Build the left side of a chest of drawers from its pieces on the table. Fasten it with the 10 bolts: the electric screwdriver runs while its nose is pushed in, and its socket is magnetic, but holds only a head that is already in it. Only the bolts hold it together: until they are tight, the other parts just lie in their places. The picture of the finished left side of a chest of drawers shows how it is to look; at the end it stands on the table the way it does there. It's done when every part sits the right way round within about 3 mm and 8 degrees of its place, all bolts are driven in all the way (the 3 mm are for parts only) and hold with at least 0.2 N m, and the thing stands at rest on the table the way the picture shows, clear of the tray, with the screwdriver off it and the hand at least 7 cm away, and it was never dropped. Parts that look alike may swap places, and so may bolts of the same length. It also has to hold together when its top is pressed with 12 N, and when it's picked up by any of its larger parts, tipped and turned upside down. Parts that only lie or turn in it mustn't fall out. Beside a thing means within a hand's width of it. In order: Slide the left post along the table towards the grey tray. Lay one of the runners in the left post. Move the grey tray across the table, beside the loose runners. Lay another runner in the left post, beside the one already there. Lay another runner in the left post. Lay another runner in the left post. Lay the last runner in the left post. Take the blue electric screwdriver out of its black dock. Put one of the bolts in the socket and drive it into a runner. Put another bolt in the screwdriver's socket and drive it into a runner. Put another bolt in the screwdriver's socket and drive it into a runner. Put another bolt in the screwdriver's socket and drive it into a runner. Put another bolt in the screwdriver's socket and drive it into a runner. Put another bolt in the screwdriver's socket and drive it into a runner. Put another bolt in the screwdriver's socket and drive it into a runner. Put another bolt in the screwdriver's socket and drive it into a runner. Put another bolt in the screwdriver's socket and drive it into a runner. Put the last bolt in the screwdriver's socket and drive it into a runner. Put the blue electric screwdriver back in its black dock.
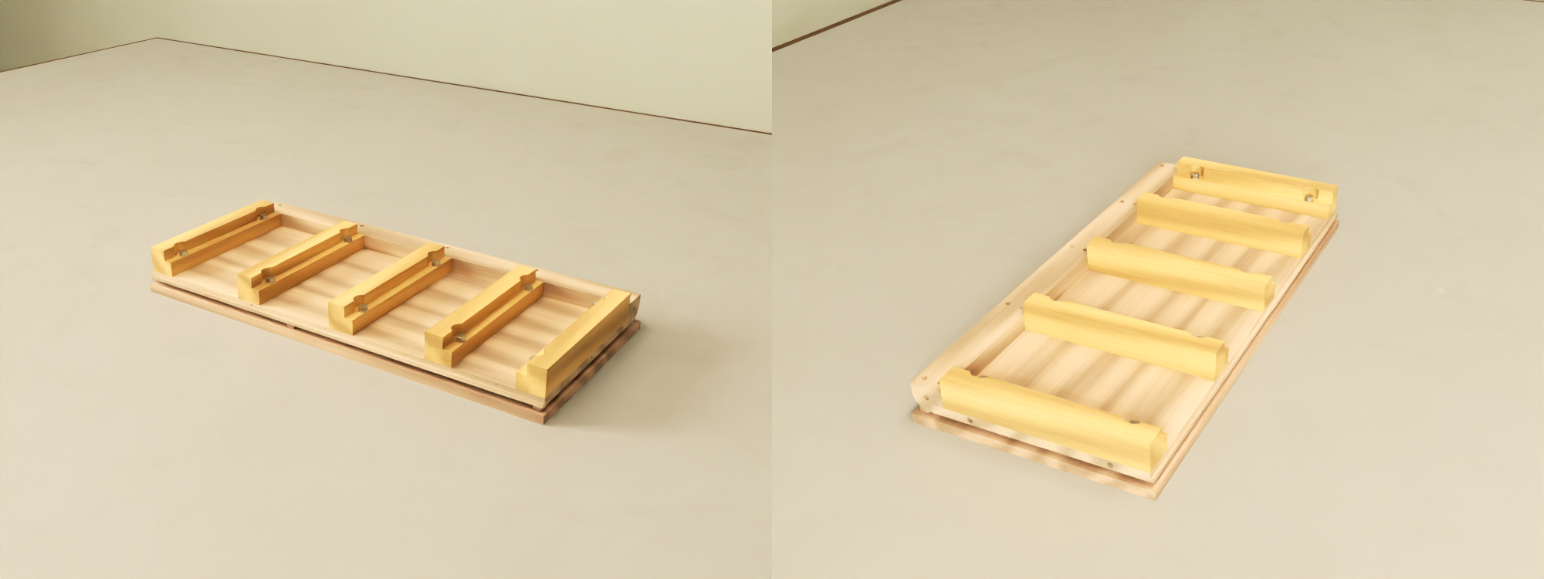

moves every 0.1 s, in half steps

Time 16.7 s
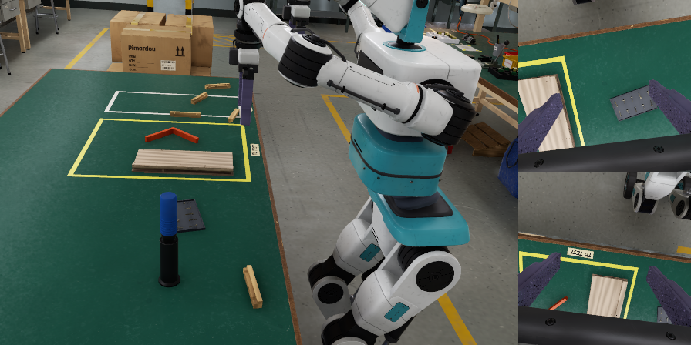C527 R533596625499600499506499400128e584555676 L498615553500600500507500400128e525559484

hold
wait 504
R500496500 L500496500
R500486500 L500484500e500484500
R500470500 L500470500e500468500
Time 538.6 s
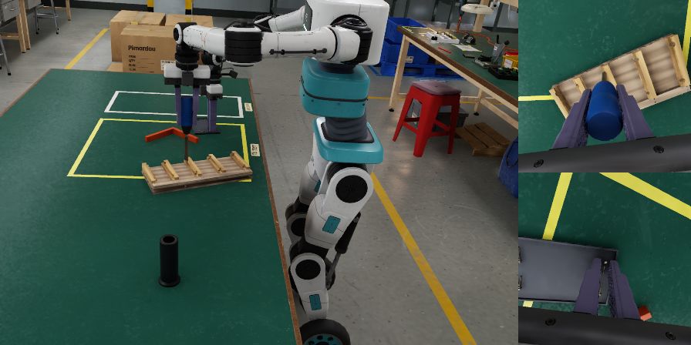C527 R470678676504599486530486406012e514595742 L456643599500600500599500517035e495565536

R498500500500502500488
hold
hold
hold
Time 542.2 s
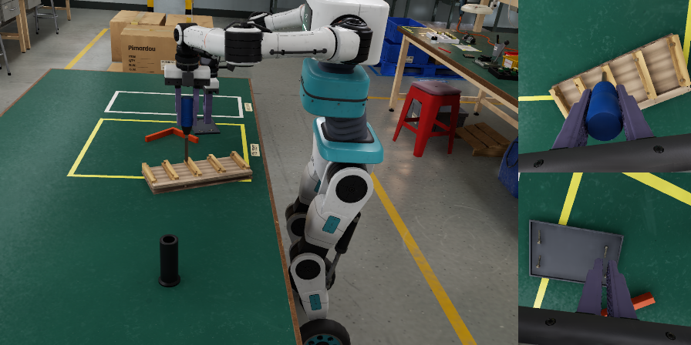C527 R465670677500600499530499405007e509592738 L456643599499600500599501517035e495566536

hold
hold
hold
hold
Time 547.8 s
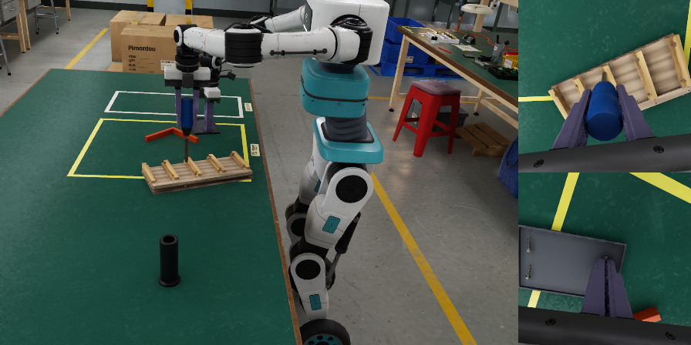C527 R466679677500600499531499405002e510595737 L456644599499600500599501517035e495566536

hold
hold
hold
hold
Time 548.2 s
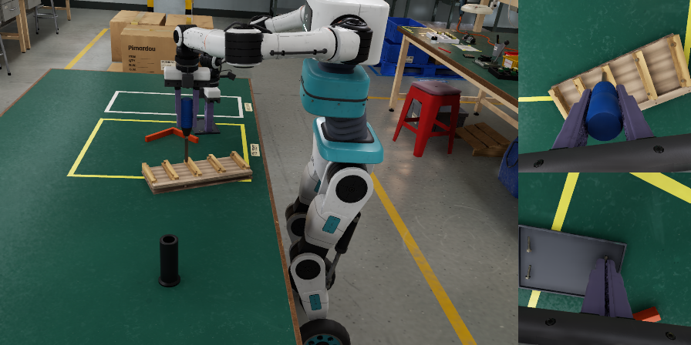C527 R466679677500600499531499405002e510595737 L456644599500600500599500517035e495566536

hold
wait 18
R500494500 L500504498
R502482500 L500498498
R500466496498506500500 L500498494504500500500
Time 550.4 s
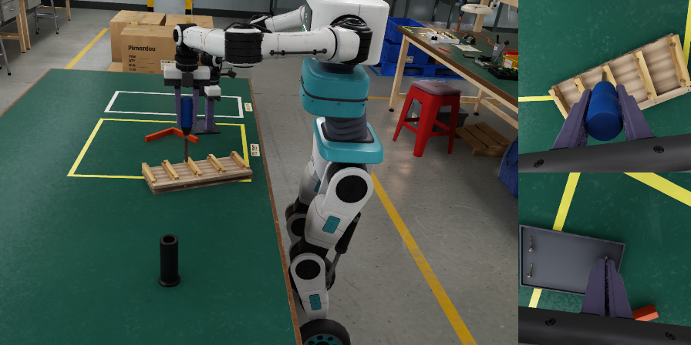C527 R467676677499600498531499405002e510594738 L456643599500600501599500517035e496566535

R498456492494514500500 L500502488508500498500
R496460482490522498500 L498504478516500496500
R494474476486530498500 L496506470524500494500
R492486472484532498500 L494510464530500492500
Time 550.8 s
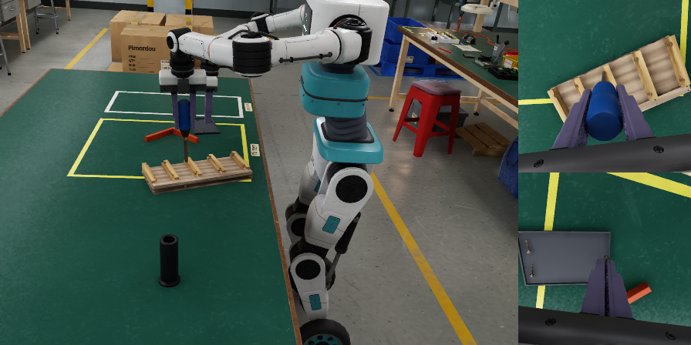C527 R465669673499599490512490401002e511592740 L455644594503598517598494517035e501568527

R492490472484534498500 L492512464532500490500
R492492472484534498500 L492512466528500492500
R492494472482534498500 L494514472524500494500
R494494474482534496500 L496508480516500496500
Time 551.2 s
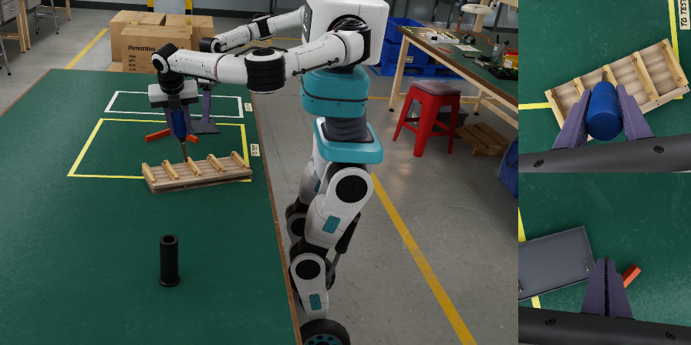C527 R464667667497597478486478404002e512594741 L453646587508591540598485514035e508575518

R494492474482532494500 L498502490508500498500
R494492474482532494500 L498490494
R494490472482532494500 L498480494
R496490472482532492500 L498476494500500500500
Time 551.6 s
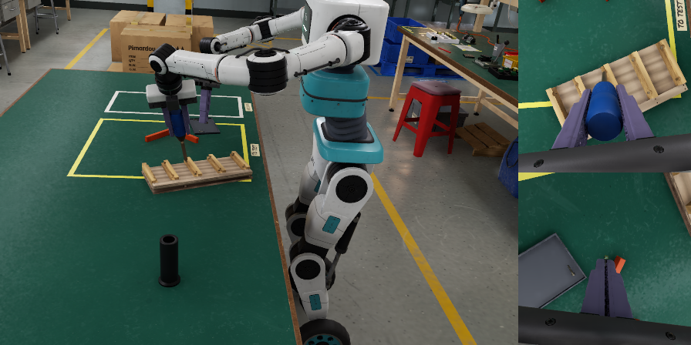C527 R462665662495594466462466414002e514596742 L453644586509591541598484514035e509575517

R494488472482532490500 L498478496
R492490472482532490500 L496468502502506502500
R492490474482530490500 L496454512502514506500
R494488474482530488500 L498444528504520510500
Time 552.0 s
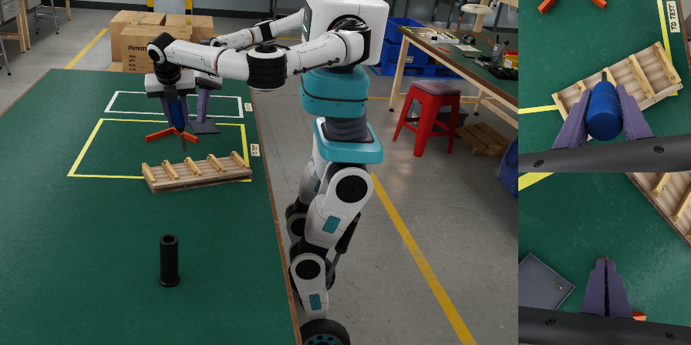C527 R460662656493589455439460431002e516598742 L452636587509591541599487507035e509572517

R494488474482530486500 L498442542506526514500
R494488472482530486500 L498444548506530514500e482476518
R494488474480530486500e504506502 L498446548504530514500
R494490474480528486500 L498446548504528516500
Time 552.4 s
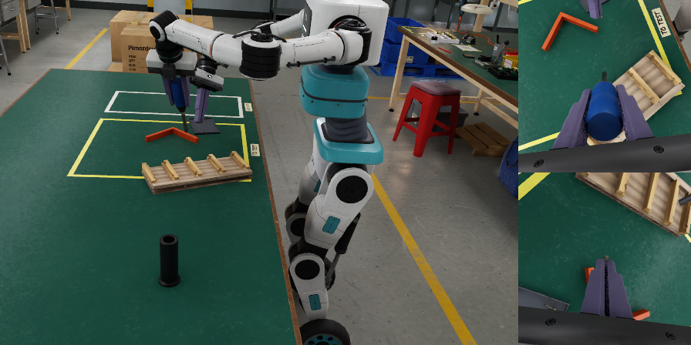C527 R459660650491582444421460453002e517600742 L451624598508590543599498485035e505568521

R494488476480528484500 L498446548506528516500
R494488474480528482500 L498446548506530514500
R492490474482526482500 L500450548506530514500
R494490474482526482500 L500468544504524512500
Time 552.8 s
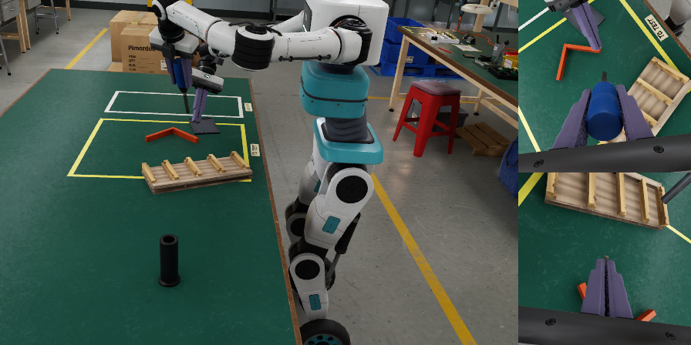C527 R457657645489575435409466477002e518603741 L451613608508589545592510463035e501564527

R496488474480524480500 L500488536504516508500
R496488472478524480500 L500502524504508504500
R494488472480524480500 L500510512
R494488474480524478500 L500508504500500502500
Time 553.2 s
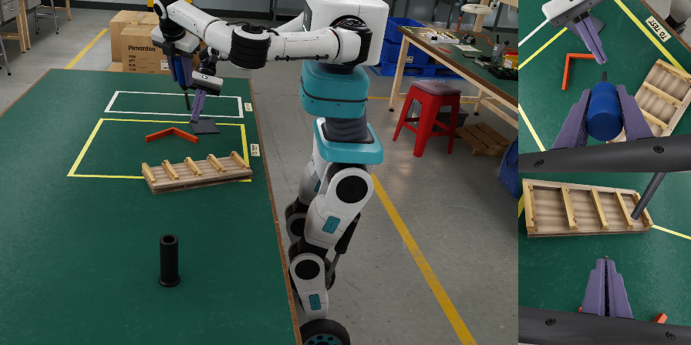C527 R456655639487566426402480499002e520606740 L451614613508589545590513458035e499565530

R492486476480522478500
R494490478482520478500 L500498500500500500500
R494490480482520480500
R496492484486514486500
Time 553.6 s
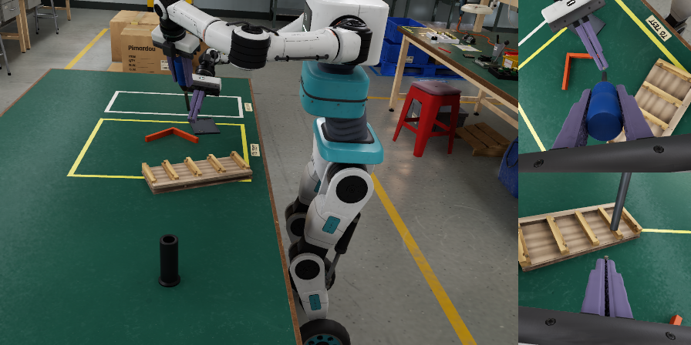C527 R455653634485557419401497516002e521609738 L451614613508589545590513458035e499565530

R498496490492508492500
R498496496496506496500
hold
hold
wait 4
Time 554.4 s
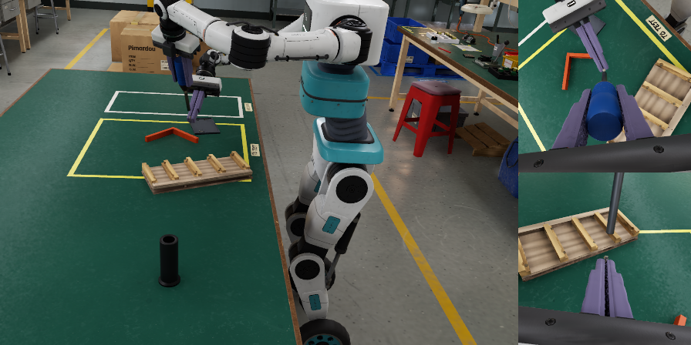C527 R455652634484555418402500519002e521610738 L451614613508589545590513458035e499565530

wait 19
L500502502
L500508508
L502514510
L502518510
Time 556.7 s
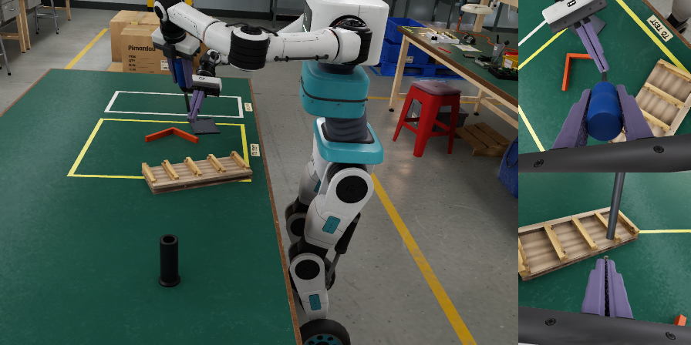C527 R455652634484555418402500519002e521610738 L451616614508589545590514458035e498566530

L504520510
L504518510
L502512508
L500510504
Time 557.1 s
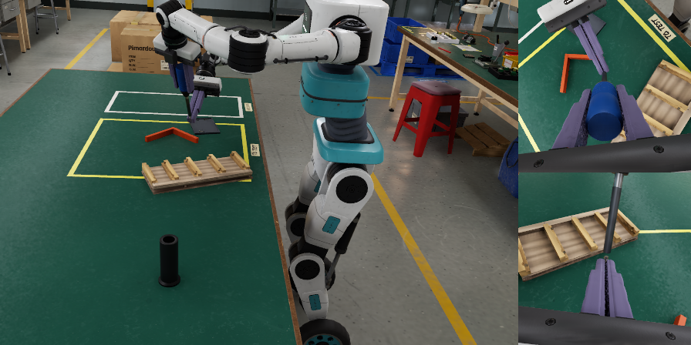C527 R455652634484555418402500519002e521610738 L452620616508589545590514458035e498568531

L500506502
L500504502
hold
L502500502
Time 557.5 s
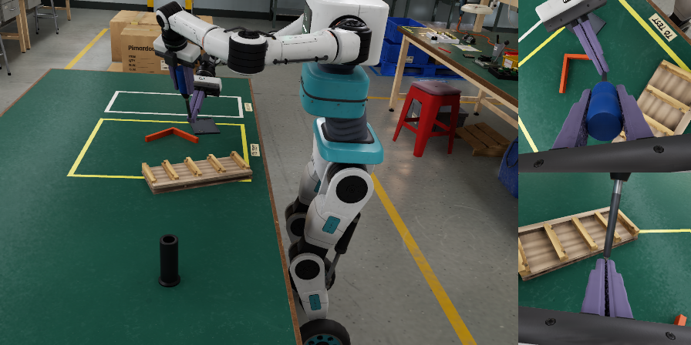C527 R455652634484556418402500519002e521610738 L452622617508589545590513458035e498568531

L502500502500490496500
L502500502498478488500
L502500500496468484500
L502500502496462480500
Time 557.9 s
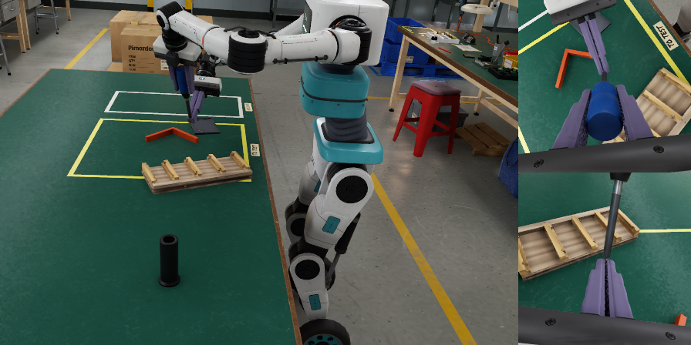C527 R455653634484556418402500519002e521610738 L452622617507589545596506472035e498568531

L502500500496454476500
L502502502496448474500
L502502502496442472500e502488498
L502502502494440470500
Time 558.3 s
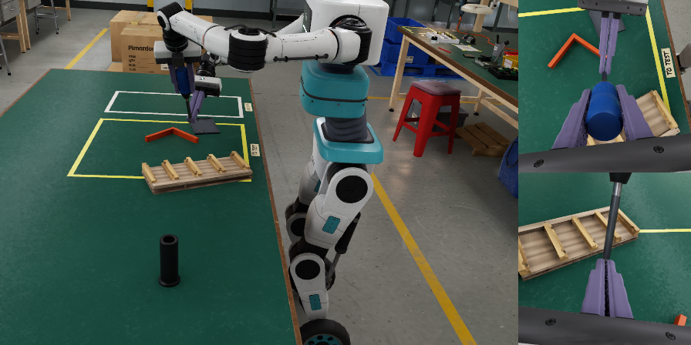C527 R455652634484556419402500519002e521609738 L452622617507589545598486511035e498566531

L502500502494438468500
L502502502494434468500
L502500500496436468500
L502500500496442470500
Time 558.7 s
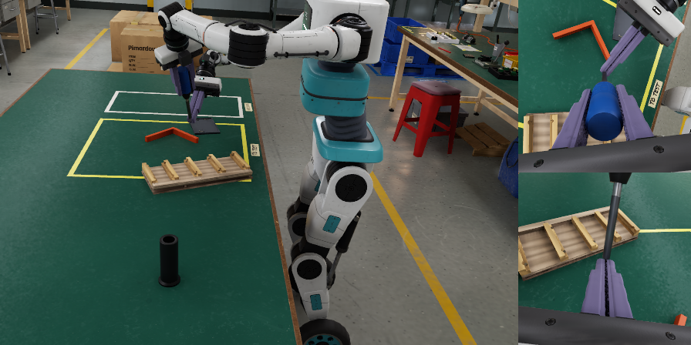C527 R455653634484556419402500519001e521609738 L453622617507589545576466556035e498564531

L500500500498478488500
L500500500502526512500
L500500500504550526500
L500502500504554528500
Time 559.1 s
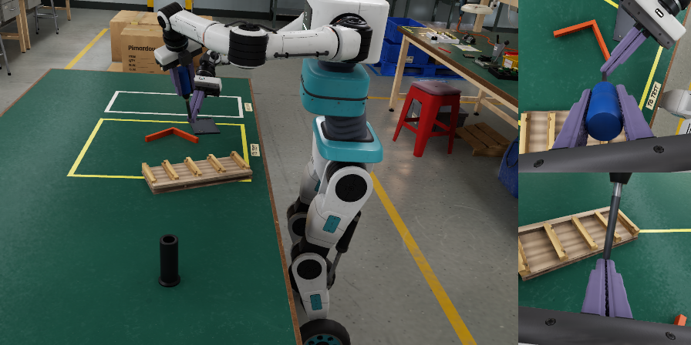C527 R455652634484556419402500519001e521609738 L453622617507589545581468550035e498565531

L500502500504538518500
hold
L500500502500502502500
hold
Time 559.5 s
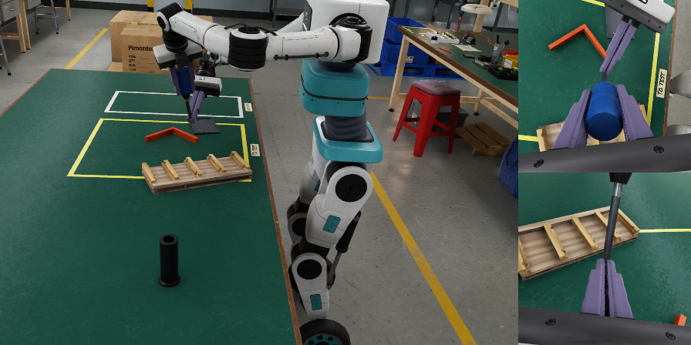C527 R455653634484556419402500519002e521609738 L452622617508589545590475535035e498566531

hold
hold
L500500500500500500500
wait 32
R500498498500500500515
